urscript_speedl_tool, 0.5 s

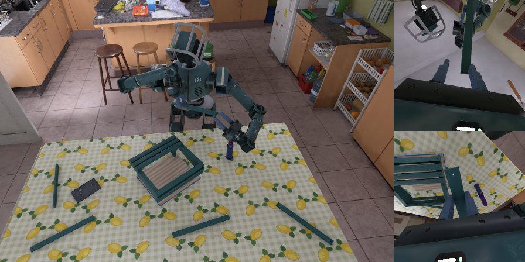R -99 896 1149, 20 97 -14, 64 -2 77, 25. L 103 877 1008, -70 -51 51, -59 0 -81, 46. Base. Camera 1283, -1 70 72, 100 2 0

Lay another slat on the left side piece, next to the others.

speedl(in_tool([-0.034, -0.103, 0.119, 0.01, 0.15, 1.20]), a=5) # right
rq_move(254) # right
speedl(in_tool([0.000, -0.001, -0.044, 0.00, 0.00, 0.00]), a=5) # left
rq_move(148) # left
set_base([0.000, 0.000, 0.000])
